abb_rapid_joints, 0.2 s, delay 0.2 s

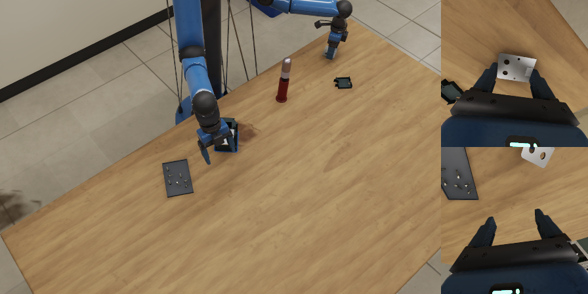R joints 29 10 102 10 -100 -14, 491 -405 162, 25 5 -97, 21 97 10, 83. L joints 40 -10 100 0 -90 -14, 304 404 24, 0 0 -100, -44 90 0, 68. Torso joints 742. Base. Camera 1140 -924 1359, -45 37 -81, 63 77 -1
T_ROB_R: MoveAbsJ [29.3,9.8,101.9,9.7,-100.2,-13.9], vmax, fine, tool0;
T_ROB_R: g_MoveTo 83.0;
T_ROB_L: MoveAbsJ [40.0,-9.9,100.2,-0.3,-90.3,-13.7], vmax, fine, tool0;
T_ROB_L: g_MoveTo 68.5;
Set_torso [742.2];
Set_base [0.0,0.0,0.0];

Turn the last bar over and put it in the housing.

T_ROB_R: MoveAbsJ [29.4,4.0,107.2,30.2,-100.6,0.1], vmax, fine, tool0;
T_ROB_R: g_MoveTo 71.0;
T_ROB_L: MoveAbsJ [37.1,-8.7,106.3,4.2,-96.5,-15.3], vmax, fine, tool0;
T_ROB_L: g_MoveTo 58.5;
